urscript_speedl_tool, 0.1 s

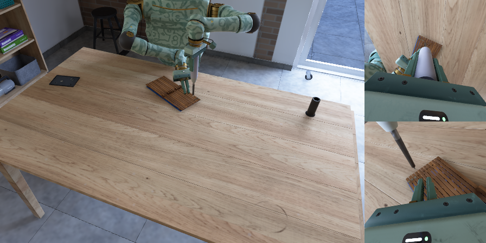R 29 904 1212, 21 56 -80, -97 0 -25, 9. L 64 723 1169, -1 100 0, -62 0 -79, 36. Base. Camera 948, 0 68 73, 100 -1 0

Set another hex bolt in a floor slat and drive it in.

speedl(in_tool([-0.037, 0.016, 0.015, 0.00, -0.22, -0.01]), a=5) # right
rq_move(234) # right
speedl(in_tool([-0.002, -0.005, 0.071, 0.00, 0.00, 0.00]), a=5) # left
rq_move(195) # left
set_base([0.000, 0.000, 0.00])
